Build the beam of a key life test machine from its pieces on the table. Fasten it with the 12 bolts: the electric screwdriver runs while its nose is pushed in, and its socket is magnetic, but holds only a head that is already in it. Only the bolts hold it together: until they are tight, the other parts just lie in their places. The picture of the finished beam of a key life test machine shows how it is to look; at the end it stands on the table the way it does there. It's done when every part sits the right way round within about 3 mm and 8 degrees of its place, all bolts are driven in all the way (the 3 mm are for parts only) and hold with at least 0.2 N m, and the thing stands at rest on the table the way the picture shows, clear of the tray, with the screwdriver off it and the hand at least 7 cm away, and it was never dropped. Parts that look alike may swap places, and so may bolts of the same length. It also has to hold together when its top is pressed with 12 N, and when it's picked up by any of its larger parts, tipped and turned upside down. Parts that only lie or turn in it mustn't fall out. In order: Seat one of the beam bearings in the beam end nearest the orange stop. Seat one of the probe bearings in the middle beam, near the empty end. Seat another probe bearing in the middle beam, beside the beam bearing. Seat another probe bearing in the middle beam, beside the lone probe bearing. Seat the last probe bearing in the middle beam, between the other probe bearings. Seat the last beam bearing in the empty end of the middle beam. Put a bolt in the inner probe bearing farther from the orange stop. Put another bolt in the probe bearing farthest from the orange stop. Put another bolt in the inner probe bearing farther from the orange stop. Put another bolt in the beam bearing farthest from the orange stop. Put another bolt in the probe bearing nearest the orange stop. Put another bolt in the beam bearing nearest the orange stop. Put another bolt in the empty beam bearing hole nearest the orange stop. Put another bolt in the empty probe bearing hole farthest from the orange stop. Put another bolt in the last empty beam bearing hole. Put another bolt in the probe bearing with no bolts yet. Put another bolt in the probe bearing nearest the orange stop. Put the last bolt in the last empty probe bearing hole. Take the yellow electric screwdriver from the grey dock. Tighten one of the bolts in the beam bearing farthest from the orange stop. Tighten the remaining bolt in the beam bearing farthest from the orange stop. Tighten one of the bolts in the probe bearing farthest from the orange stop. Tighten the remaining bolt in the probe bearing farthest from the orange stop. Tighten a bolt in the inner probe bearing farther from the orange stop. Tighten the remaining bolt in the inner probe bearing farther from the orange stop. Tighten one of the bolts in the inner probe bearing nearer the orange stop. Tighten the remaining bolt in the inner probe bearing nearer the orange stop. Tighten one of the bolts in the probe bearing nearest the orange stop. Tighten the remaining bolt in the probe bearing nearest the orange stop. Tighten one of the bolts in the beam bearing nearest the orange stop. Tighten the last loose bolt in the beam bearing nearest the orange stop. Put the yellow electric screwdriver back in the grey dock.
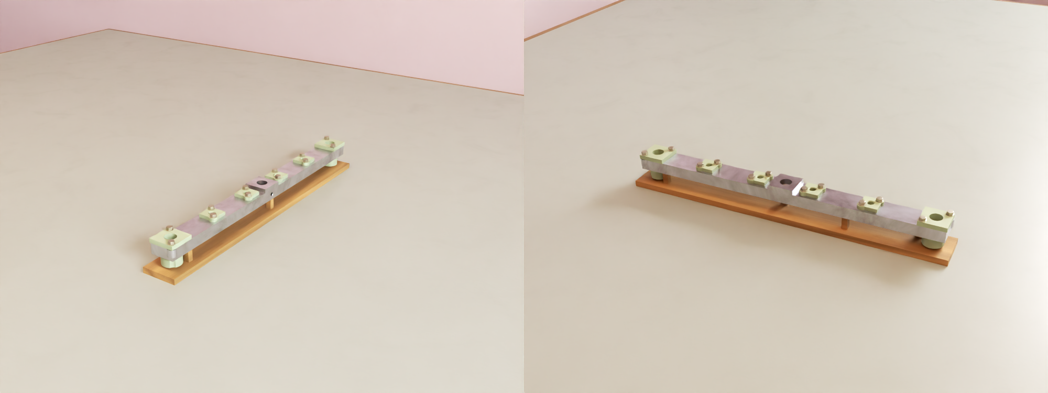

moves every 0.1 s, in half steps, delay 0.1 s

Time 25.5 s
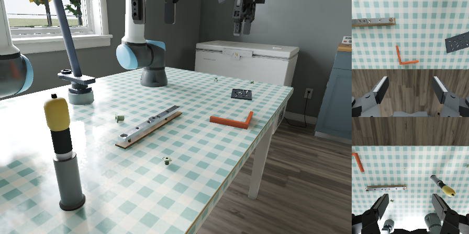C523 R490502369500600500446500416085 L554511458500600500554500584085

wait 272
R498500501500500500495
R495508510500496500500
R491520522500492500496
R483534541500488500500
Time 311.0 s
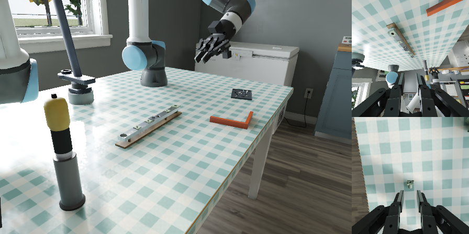C523 R443572285490598486420500561028 L522531458442562447564494424025

hold
hold
hold
hold
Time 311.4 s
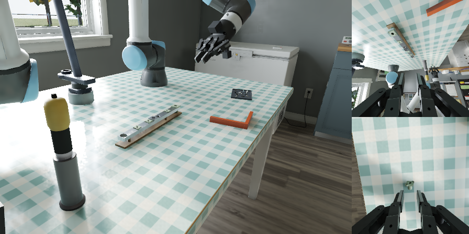C523 R443574285490598486420500561028 L522531458442562447564494424025

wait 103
R502506499
R503512501
R501520502
R500524500
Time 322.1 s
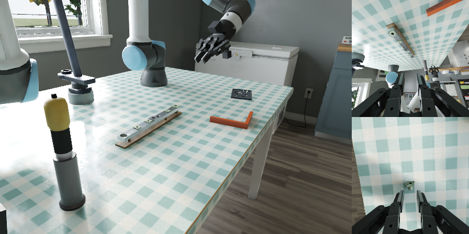C523 R443577286490598486420500561028 L522531458442562447564494424025

R500522500
R502514499
R500508500
R499504498
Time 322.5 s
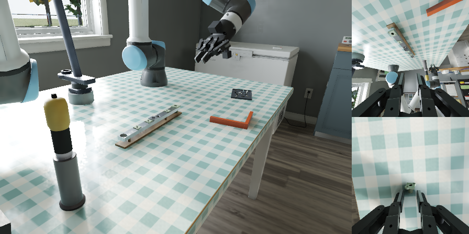C523 R443580285490598486420500561028 L522531458442562447564494424025

hold
hold
hold
R500500500500500500479
hold
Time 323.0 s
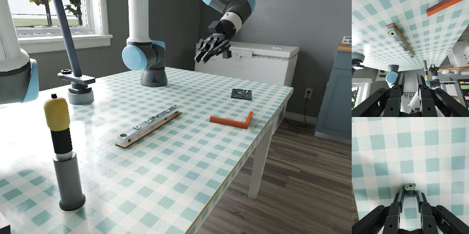C523 R443581285490598486420500561028 L522531458442562447564494424025

hold
hold
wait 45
R500498500 L501500497500498500500
R499492498 L500496488506492501500
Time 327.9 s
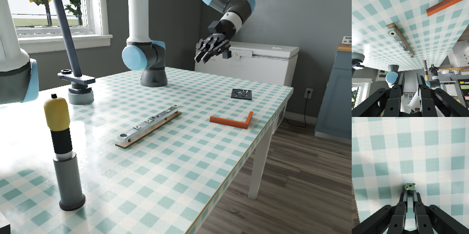C523 R443580285490598486420500561010 L522531458442562447564494424025

R499480498 L501490476512484504500
R499466498 L503484460519472507500
R503454501500498500500 L504478446525462510506
R510448505499494498500 L504472439531456511500
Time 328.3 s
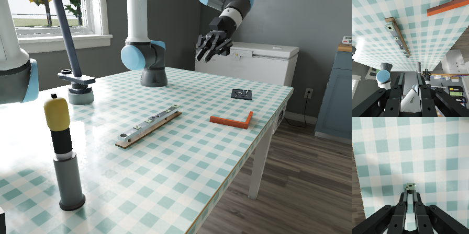C523 R443575285490598486420501560010 L523528451448565445576506435026

R525450513498486497500 L505472436534454512500
R548456524496470493500 L501474431534450512500
R570464536495458492500 L501474426535446514500
R581472546493452488500 L504470424536446513500
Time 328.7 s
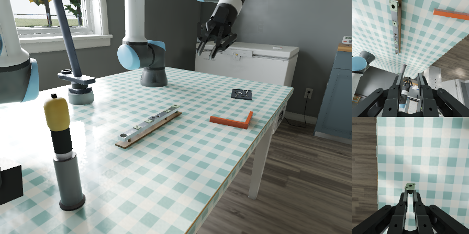C523 R451564289496598482411505546010 L523523437460575447591527470031

R584474551491448486500 L507472425536446513500
R582474555490446485500 L504480431532452510500
R579474559489446486500 L499494442525462510500
R578472564487446487500 L494512457515476505500
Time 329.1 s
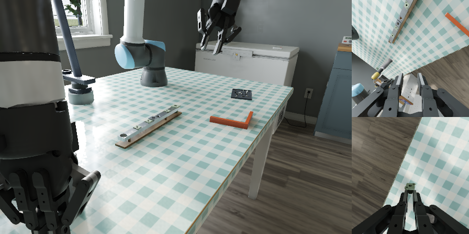C523 R471557302516596476401517502010 L524518420471586457591539517031

R576474568487448487500 L491528470506488501500
R575474574486448485500 L486534478
R572474580484446486500 L489534483
R567472581483448487500 L494522490
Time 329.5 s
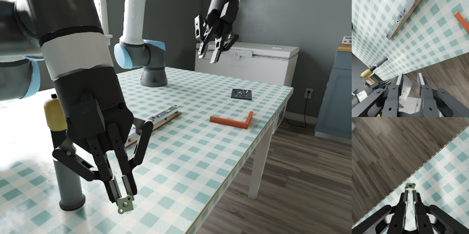C523 R486552316532592476409523466010 L522523414473587458589539523031

R563472581483448487500 L499512494
R556474581483448487500 L501506497500500500500
R548476583482448486500
R545474587480450484500 L500500500
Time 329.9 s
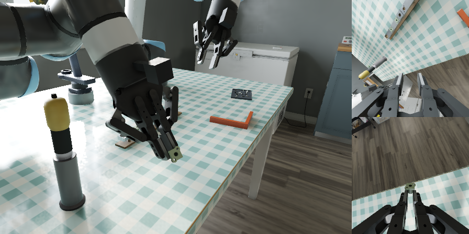C523 R499546335549585479431523431010 L521526413473587458589539523031

R543472587479450485500
R540472593477450486500
R536472598479452485500
R529474600478454483500
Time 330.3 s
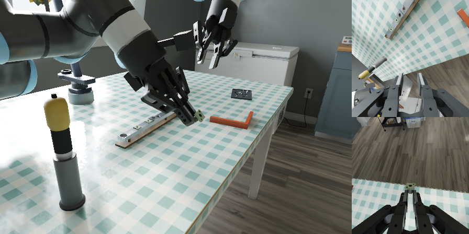C523 R508540355564576487465514408010 L521526413473587458589539523031

R524480598477454482500
R515494599477454482500
R505508598477456482500
R498522598476458480500
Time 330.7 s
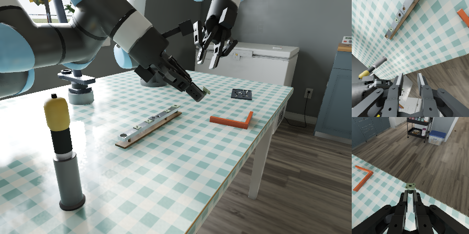C523 R512537380577564499503496400010 L521526413473587458589539523031

R493532599476460480500
R495532598477462482500
R499528595479464482500
R502512579484472486500
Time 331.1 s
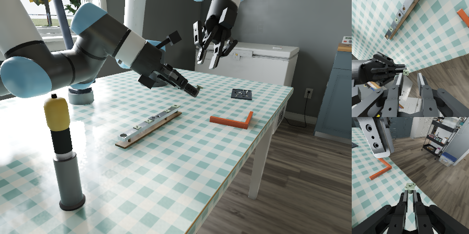C523 R511542399583555510526477406010 L521526413473587458589539523031

R506496558490480492500
R509480537495490496500
R510472520
R507474512
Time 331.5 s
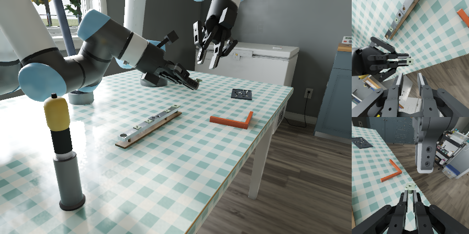C523 R512541411585550517536469412010 L521526413473587458589539523031

R503484505
R501494502
hold
hold
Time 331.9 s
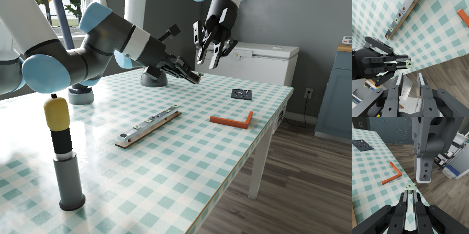C523 R513537412585551517536469412010 L521526413473587458589539523031

R500500500500498500500
hold
hold
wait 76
L498502504
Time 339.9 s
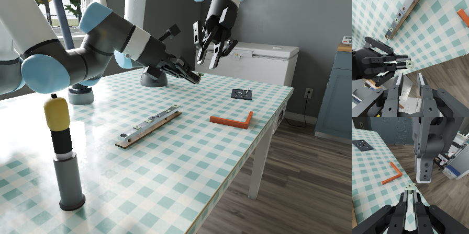C523 R513537412585551517536469412010 L521526413473587458589539523031

L494506509
L490512514502500499500
L488514515501498497500
L489516509501498497500
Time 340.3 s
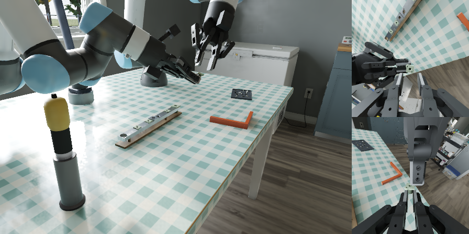C523 R513537412585550517536469412010 L520528415474587458589538523031

L490516504
L494512501
L497506499
hold
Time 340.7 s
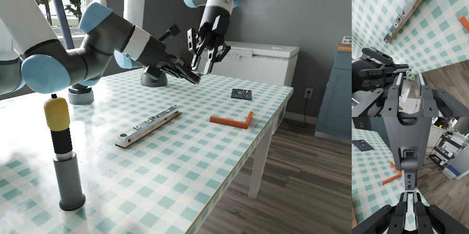C523 R513537412585551517536469412010 L518531416475587458590537524031

hold
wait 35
L498506497
L497510495
L498508497
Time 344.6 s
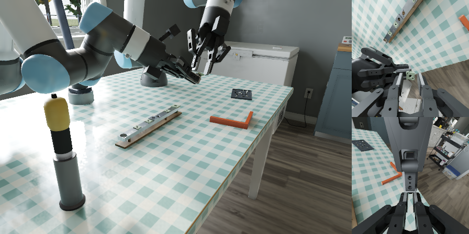C523 R513537412585551517536469412010 L518531416475587458590537524031

L499504498
L499502498
hold
L500500500500500500481
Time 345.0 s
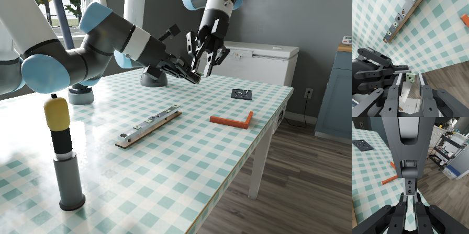C523 R513537412585551517536469412010 L518533415475587458590537524031

hold
hold
hold
hold
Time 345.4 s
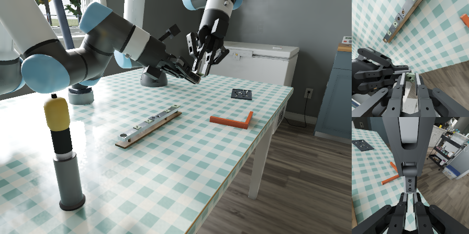C523 R513537412585551517536469412010 L518533415475587458590537524019

hold
L500500500500500500490
hold
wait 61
R500500500500500500516
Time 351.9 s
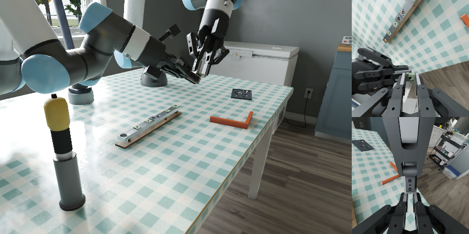C523 R513537412585551517536469412010 L518533415475587458590537524019

hold
hold
hold
hold
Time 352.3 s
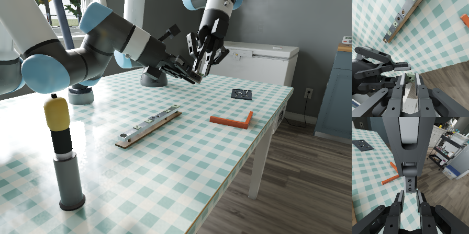C523 R513537412585551517536469412026 L518533415475587458590537524019

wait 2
R496498498
R493498497
R482494495
R470490490
R458484486500502500500
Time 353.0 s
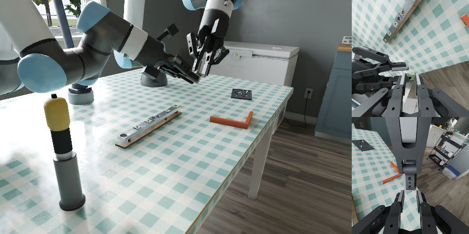C523 R510536411585550517536469412026 L518533415475587458590537524019

R452480483501504502505 L500498500
R450480465503508505500 L500492504
R452482445507516507500 L504484510
R453480425510524512500 L496488517502506496500
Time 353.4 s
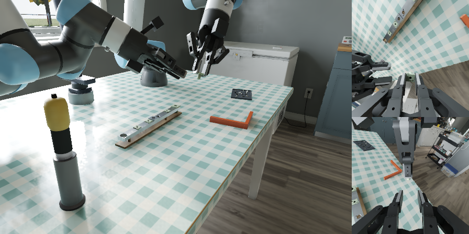C523 R500532404585552514532472410031 L518531416475587458590537524019

R456478412512530516505 L484500524506516491500
R458478406512532516500 L466524533512526485500
R455478406512532516500 L448544537515536479500
R453480407512532516500 L436558540517542475500
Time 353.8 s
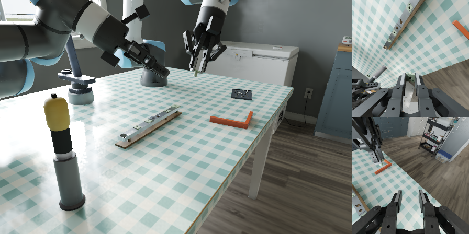C523 R491528388581558503517482403036 L514533421476590465594531515019

R454480408511534517505 L431564541519542474500
R454478408512534519500 L432566538520542476500
R453474407513534518500 L434564537519544474500
R456476407512534516500 L440564536517540475500
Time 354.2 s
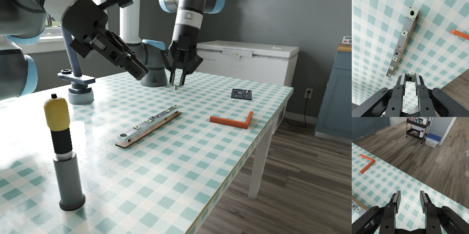C523 R481524368573567491495492400041 L500546429485598484598512486019

R459476405511534517504 L445562530515536479500
R455478406511534517500 L460556518512526485500
R449478407512534516500 L476548510506514491500
R448480410512532516500 L489538505502506496500
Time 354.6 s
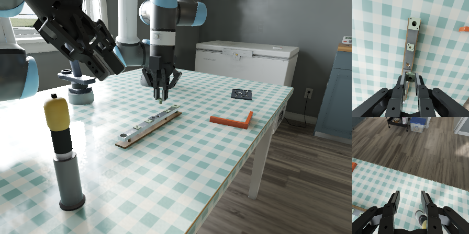C523 R471519347562576481471500404045 L488560436499600498592500461019

R447484413512532516500 L497532502
R444492415512532516500 L500524500
R440506420511532514500 L500516500
R435524427513532513500 L500508500
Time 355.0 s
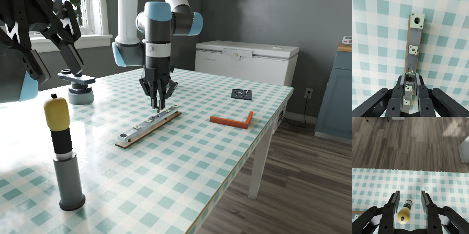C523 R460516328548585476449505414045 L487567436500600499591499459019

R431540432514530510500
R429546436514530510500
R427548437514530510500
R428546439513530509500
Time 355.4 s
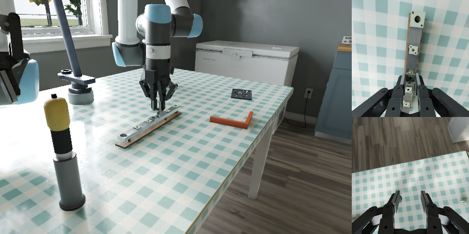C523 R445523312535591476430509429045 L487568436500600499591499459019

R426546438513530509500
R427546440514530510500
R428544441514530510500
R428546441512528511500
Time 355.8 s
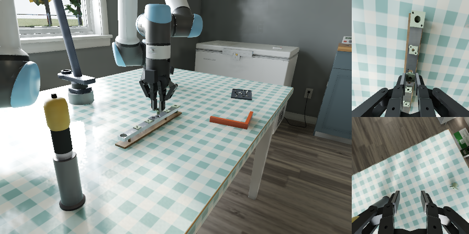C523 R426535297523595480414511450045 L487568436500600499591499459019

R427550440512528511500
R428550441514530510500
R429544443513530509500
R431542442513528509500
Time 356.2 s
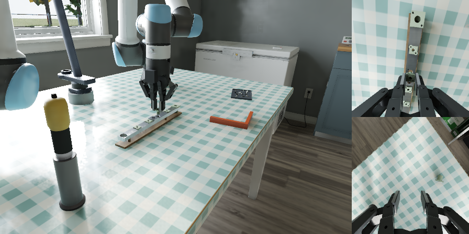C523 R412544286514598486406509468045 L487568436500600499591499459019

R434542440513528509500
R434546440514530510500
R433544443512528511500
R444544452510524508500
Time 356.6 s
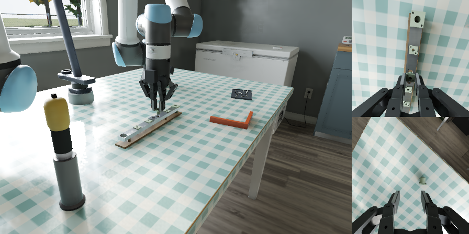C523 R397554273505600494401505491045 L487568436500600499591499459019

R459544464506518506500
R476540477502510503500
R490530492501504502500
R499516498
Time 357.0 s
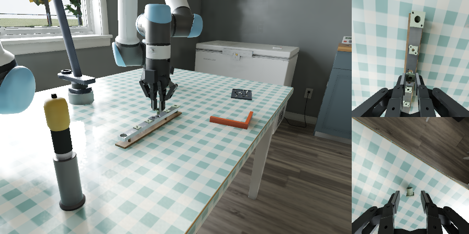C523 R388563265501600500400501505045 L487568436500600499591499459019

R500506500
R500500500
hold
hold
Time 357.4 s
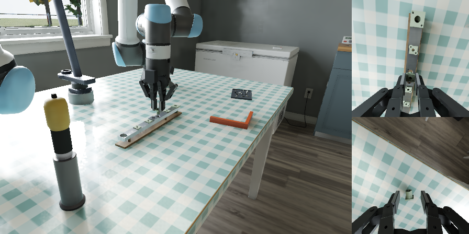C523 R387565264500600500400500505045 L487568436500600499591499459019

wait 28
L500504500
L500508500
L500510500
L500508500
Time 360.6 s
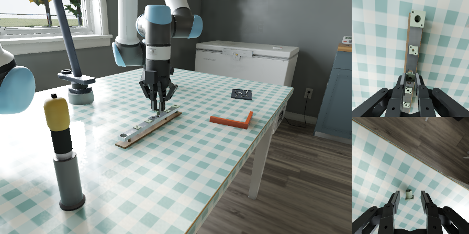C523 R387565264500600500400500505045 L487569436500600499591499459019

L502506499
L502504499
L502504499
L500506500
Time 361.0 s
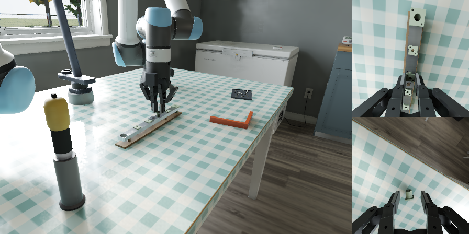C523 R387565264500600500400500505045 L487571436500600499591499459019

L500508500
L500500500
hold
hold
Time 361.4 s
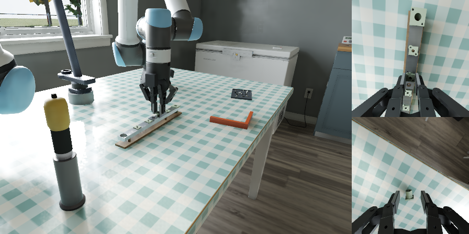C523 R387565264500600500400500505045 L487571436500600499591499459019

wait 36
L501500502
hold
L499502503
hold
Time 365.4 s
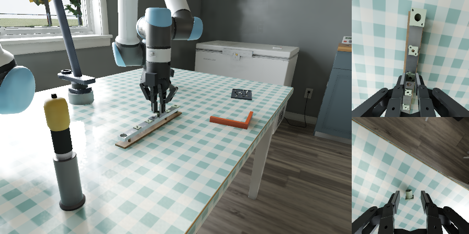C523 R387565264500600500400500505045 L487571436500600498591499459019

hold
L500502500
hold
L502500499
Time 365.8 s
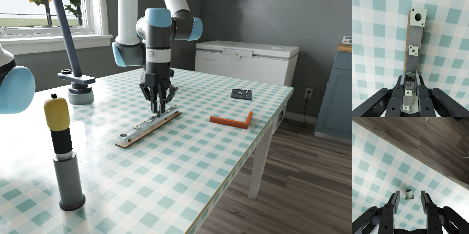C523 R387565264500600500400500505045 L487571436500600499591499459019

L502500499
L501500502
hold
hold
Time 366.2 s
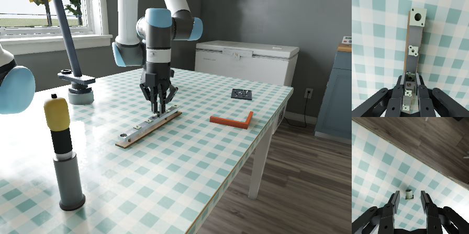C523 R387565264500600500400500505045 L487571436500600498591499459019

L500502500
L500506500
L500508500
L500510500
L500510500
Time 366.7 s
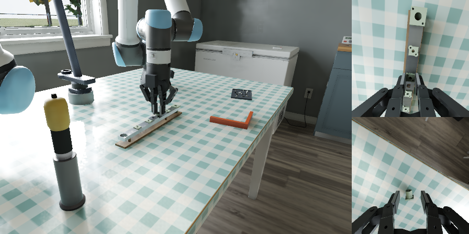C523 R387565264500600500400500505045 L487572436500600499591499459019

L501508502
L501504502
L500506500
L502508499
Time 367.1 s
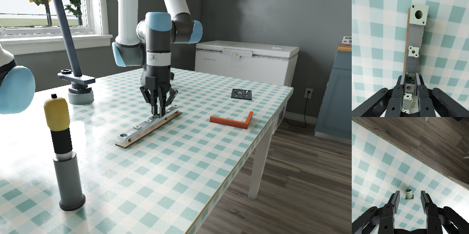C523 R387565264500600500400500505045 L487573436500600498591499459019

L500500500
hold
hold
hold
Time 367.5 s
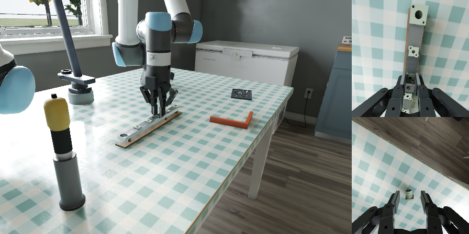C523 R387565264500600500400500505045 L487573436500600499591499459019

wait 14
L502498499
hold
hold
L500498500500500500515
L500498500500500500508
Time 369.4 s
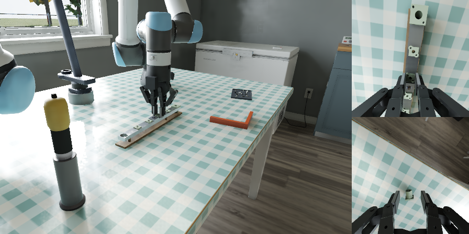C523 R387565264500600500400500505045 L487573436500600499591499459019

L500500500
hold
hold
hold
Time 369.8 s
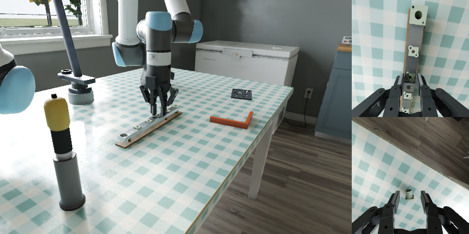C523 R387565264500600500400500505045 L487573436500600499591499459027

L500492500
L500480500
L499472498
L499472498
